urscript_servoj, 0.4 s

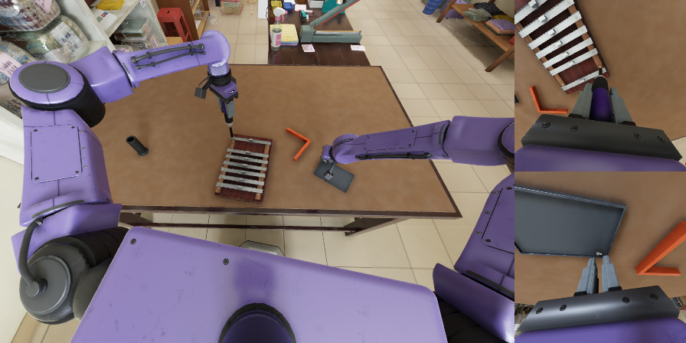R joints 117 25 27 102 -102 -36 104, 570 -209 34, 44 -4 -90, 9 100 1, 13. L joints 110 37 65 79 -43 -96 31, 592 216 200, 2 -1 -100, 58 81 0, 31. Torso joints 723. Base. Camera 115 12 660, 47 9 -88, 19 -98 0
servoj([2.0405, 0.4295, 0.4656, 1.7834, -1.7772, -0.6323, 1.8120]) # right
rq_move(220) # right
servoj([1.9218, 0.6402, 1.1349, 1.3804, -0.7479, -1.6688, 0.5340]) # left
rq_move(171) # left
set_torso([0.723])
set_base([0.000, 0.000, 0.0000])

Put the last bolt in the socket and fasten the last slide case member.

servoj([2.0303, 0.4249, 0.4647, 1.7765, -1.7829, -0.6312, 1.8170]) # right
servoj([1.9236, 0.6407, 1.1350, 1.3819, -0.7471, -1.6701, 0.5353]) # left
rq_move(198) # left
set_base([0.000, 0.000, 0.0001])
